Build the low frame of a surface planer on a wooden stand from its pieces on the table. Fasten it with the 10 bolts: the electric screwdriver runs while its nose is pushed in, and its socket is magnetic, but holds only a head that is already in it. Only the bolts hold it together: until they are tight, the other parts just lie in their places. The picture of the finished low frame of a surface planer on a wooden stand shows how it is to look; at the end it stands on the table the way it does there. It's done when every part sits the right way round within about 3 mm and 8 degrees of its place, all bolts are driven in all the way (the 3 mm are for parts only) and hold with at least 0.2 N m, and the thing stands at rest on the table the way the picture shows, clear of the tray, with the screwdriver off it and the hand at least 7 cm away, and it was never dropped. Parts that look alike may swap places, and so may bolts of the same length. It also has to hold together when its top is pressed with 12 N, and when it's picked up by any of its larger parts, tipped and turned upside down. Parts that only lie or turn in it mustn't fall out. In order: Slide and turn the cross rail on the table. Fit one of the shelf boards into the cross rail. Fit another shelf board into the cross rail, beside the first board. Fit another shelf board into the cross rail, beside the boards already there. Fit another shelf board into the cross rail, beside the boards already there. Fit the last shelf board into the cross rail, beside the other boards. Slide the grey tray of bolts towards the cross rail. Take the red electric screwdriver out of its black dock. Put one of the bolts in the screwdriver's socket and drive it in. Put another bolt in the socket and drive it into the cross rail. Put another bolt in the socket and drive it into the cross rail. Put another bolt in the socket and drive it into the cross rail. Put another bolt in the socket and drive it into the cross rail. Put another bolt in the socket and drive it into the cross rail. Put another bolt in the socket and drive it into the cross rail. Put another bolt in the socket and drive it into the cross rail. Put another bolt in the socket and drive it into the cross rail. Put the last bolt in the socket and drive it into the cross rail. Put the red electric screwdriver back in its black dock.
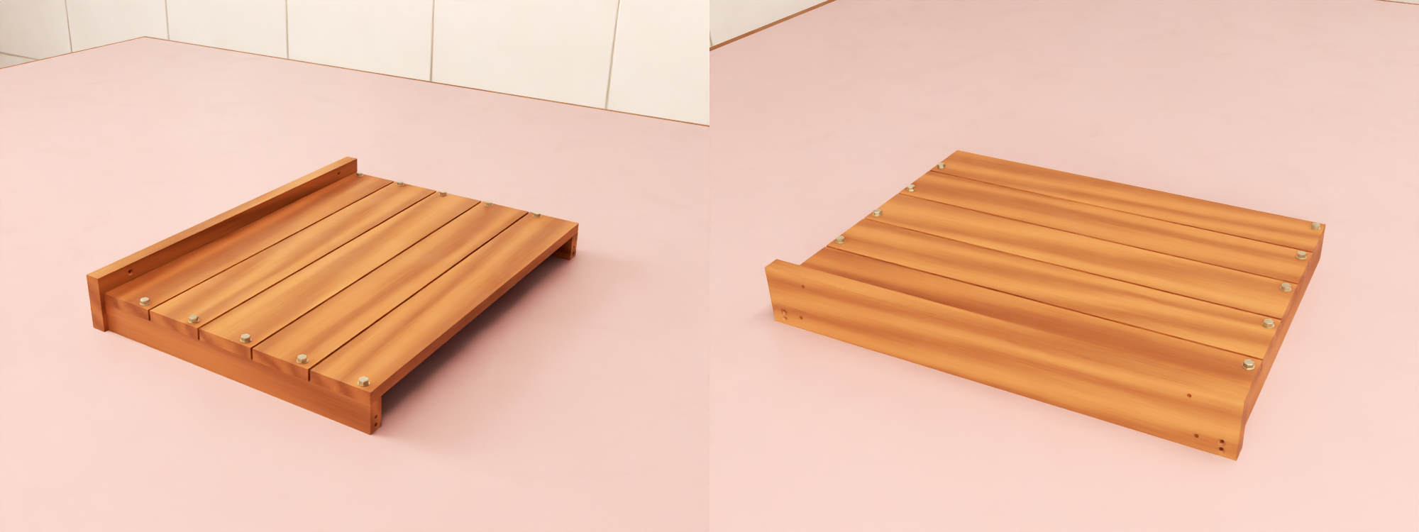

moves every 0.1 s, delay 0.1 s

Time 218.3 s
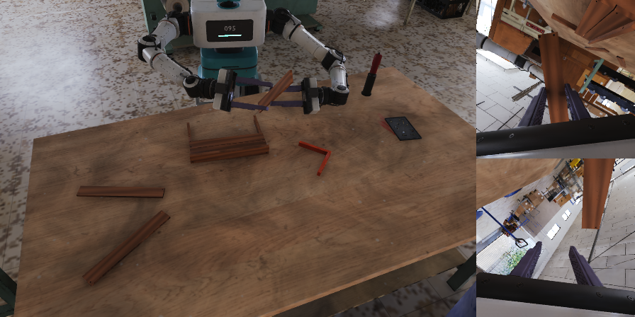C546 R522652469593490464518427566062e412655552 L527680509401494489506557418041e605689591

R497516535493484505500
R495518537494484506500
R493522537494484506500
R493520536494485506500
R495518531495486505500
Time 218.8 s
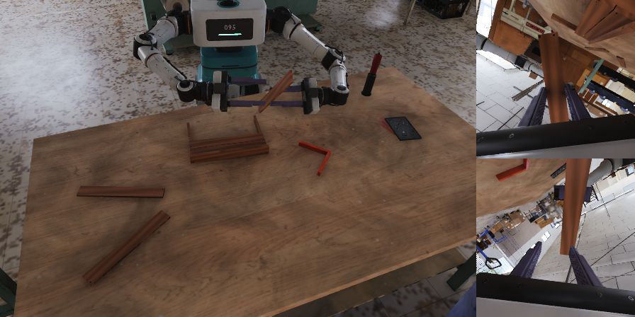C546 R520661488600497493504438578062e408654553 L527680509401494489506557418041e604688591

R496514523496489504500
R498510516497492503500
R499505509499495502500
R500502504
hold
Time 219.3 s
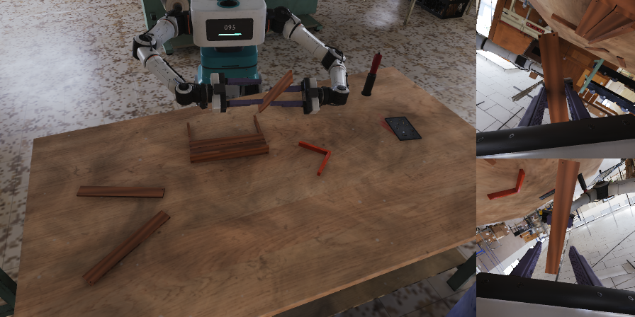C546 R518668500599504511493443582062e408654553 L526680509401494489506557418041e604688591

hold
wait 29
R501500500
R503500500
R507500501499500500500
R512500502
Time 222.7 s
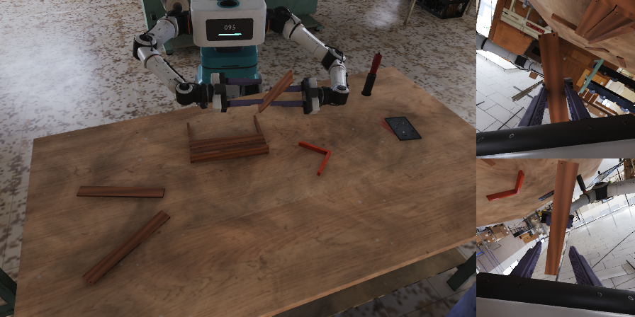C546 R519668500599505512493443582062e408654553 L526680509401494489506557418041e604688591

R516500503
R518500502
R518501502e512498498
R515501502 Le500503501
R512501502e508499500
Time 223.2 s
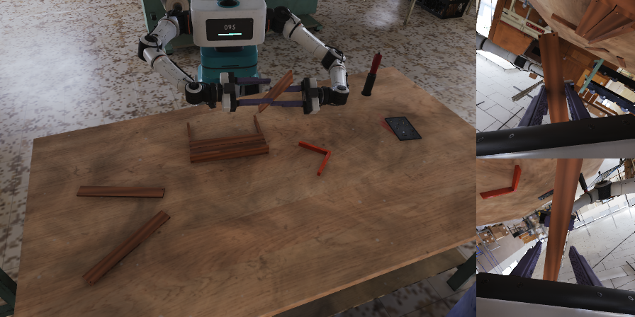C546 R527668501599505512493443582062e414654551 L527680509401494489506557418041e604688591

R510501500
R508497500
R504500500
R502500500
R501500501500501500460
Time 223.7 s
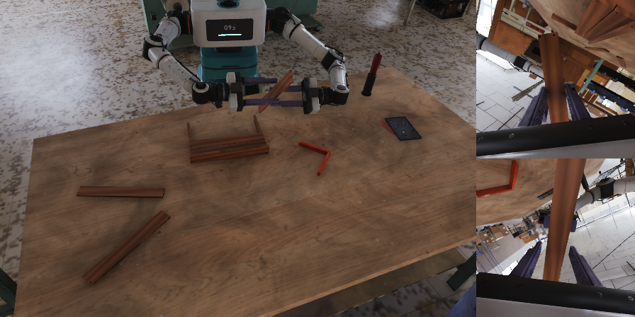C546 R532668501599505512493443582062e418654551 L527680509401494489506557418041e604689591

R501500501500500500460
R500499500500500500460
hold
hold
hold
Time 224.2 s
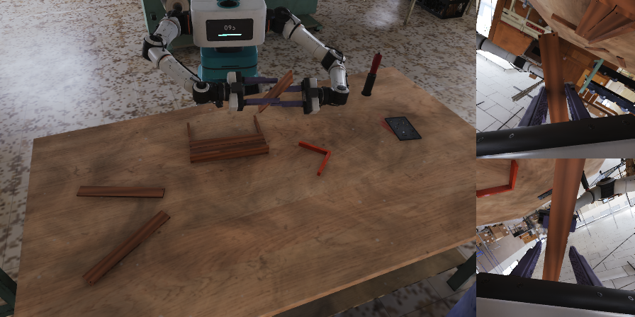C546 R533668502599505511493443582061e418654551 L527680509401494489506557418041e604689591

R500500500500500500490
R500500500500500500490
R500500500500500500490
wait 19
L500500500500500500521
hold
hold
hold
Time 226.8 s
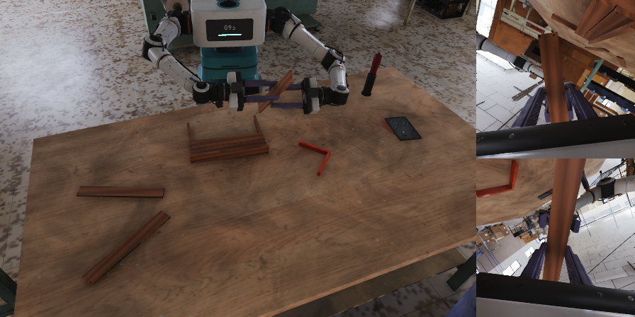C546 R533668502599505511494443582041e418654551 L527680509401494489506557418063e604689591

hold
L503500500
L506499500e500505501
L510500501
L514502502e498507503
R499499500499500501500 L521501503e498507504
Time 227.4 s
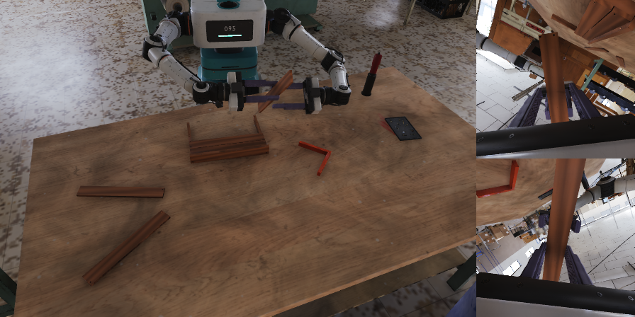C546 R533668502599505511494443582041e418654551 L529680509401494489506557418062e604690591

R497500501498499503500 L525502504e499506504
R494499503497498505500 L527502503
R491497505496497508500 L524502503e499504502
R488498507494496512500 L518500503
R485500507493496514500 L511500503
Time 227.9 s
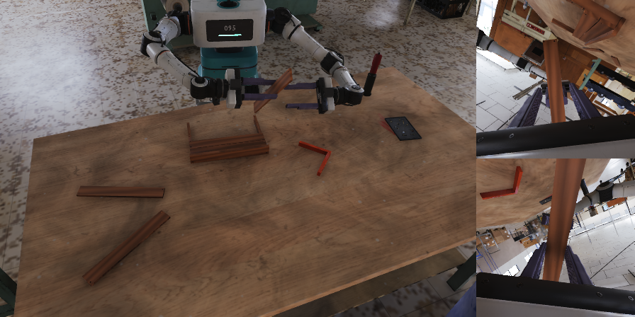C546 R530668503598513513496447584041e417649552 L542681511401494489506557418062e604693593

R484503508492496515500 L505500501e499502501
R484506508492495515500
R485508508492495515500 L500500500
R485511507492495515500
R485513507492495516500e506477508
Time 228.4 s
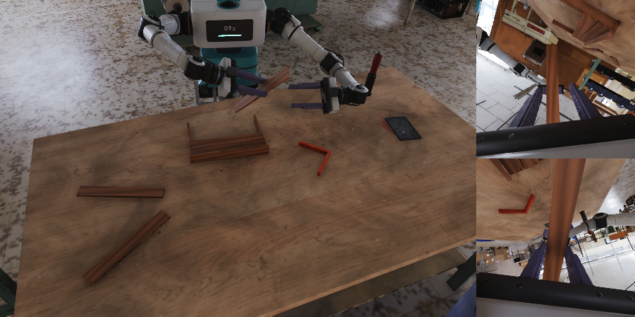C546 R522670507589542517502459591041e416636556 L545681511401494489506557418062e604694593

R484515506492496516500
R484518506492496515500
R484521505492495515500
R483521505492495515500e504492505
R482521506492496516500e500494504
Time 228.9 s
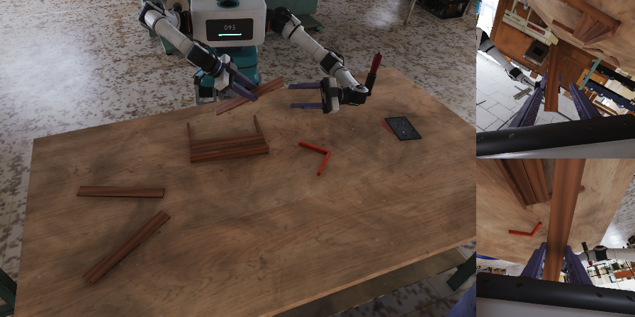C546 R513679510571568515504475597041e419625559 L545681511401494489506557418062e604693593

R481523507492496516500
R482525507492495515500
R482529507492495515500e502496503
R482531506492496515500
R483534505493496515500e504500499
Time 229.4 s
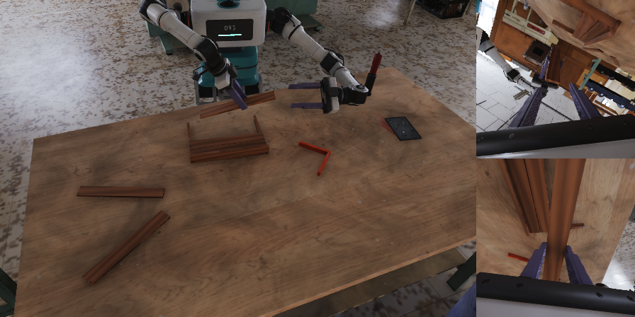C546 R503693514547588508500490600041e420622562 L545681511401494489505557418062e604694593

R484535505493496515500
R484534505493496513500e505504498
R486527504494496511500
R490519502496498508500e504504497
R495512500498499505500
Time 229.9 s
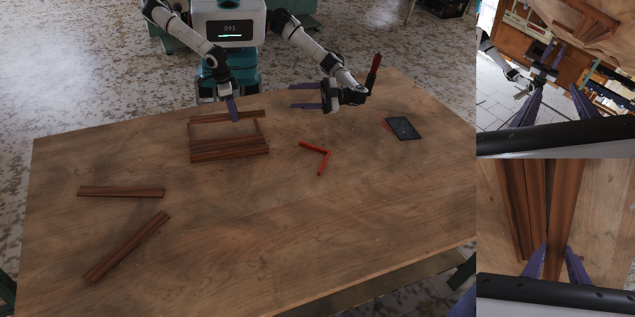C546 R494711517522597499493502600041e422622561 L545681511401494489506557418062e604694593

R498506500
hold
hold
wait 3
R500500500499500500500
hold
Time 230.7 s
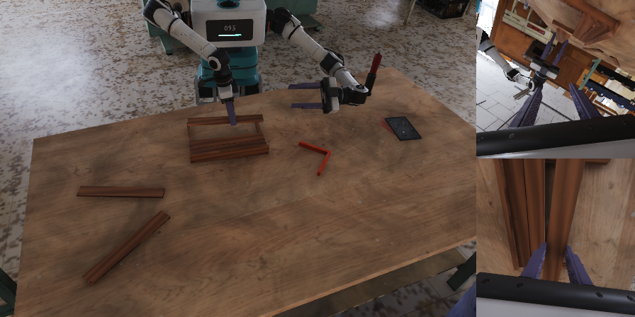C546 R493714517518598498492504600041e423623561 L545681511401494489506557418062e604693593

hold
hold
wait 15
R499501501
R499504501
R499507501
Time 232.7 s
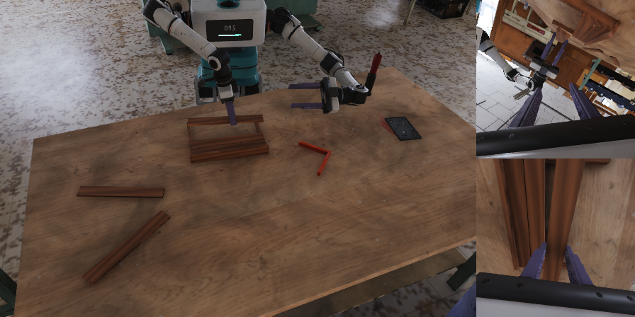C546 R493714517518598497492505600041e423623561 L545681511401494489506557418062e604693593

R499512501
R499515501
R499516501e498511494
R500517500e497514493
R500516500
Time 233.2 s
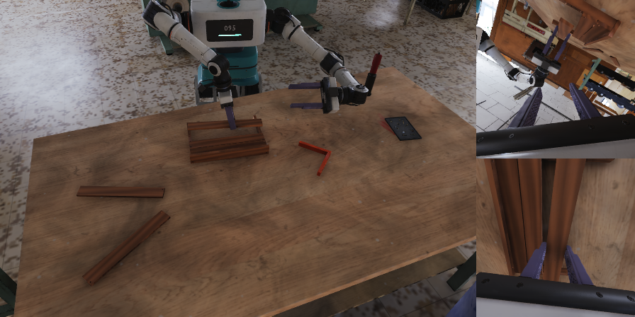C546 R492721518518598497492505600041e422626559 L545681511401494489506557418062e604693593

R500513500
R500510499
R500508499
R500505499
R500503499
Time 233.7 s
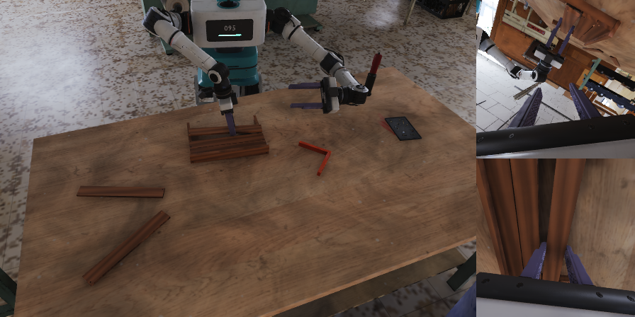C546 R492728518518598497492505600041e422631557 L545681511401494489506557418062e604694593

R501502499
hold
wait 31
R499500500
hold
R500500500
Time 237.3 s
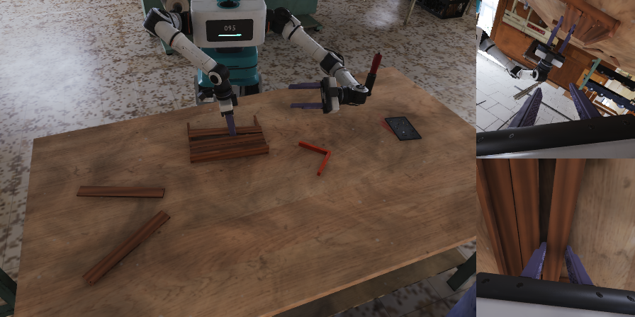C546 R492729517518598497492505600041e423631556 L545681511401494489506557418062e604694593

hold
R500500500500500500514
R500500500500500500504
hold
R500498500
R500496501
R500492501
R501490501499499500500
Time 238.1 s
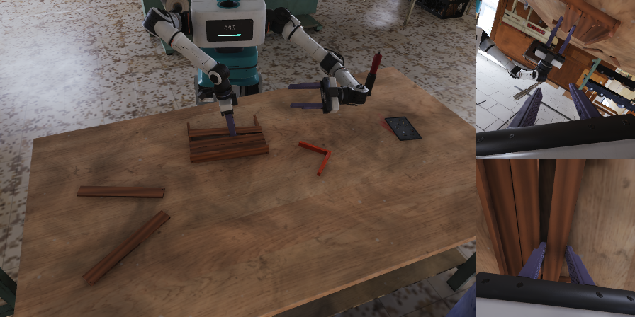C546 R492728517518598497492505600045e423631557 L545681511401494489506557418062e604694593

R501490503497498500500
R501493505496497500500
R501495505495496500500
R502497505494496499480
R502498505495496499500
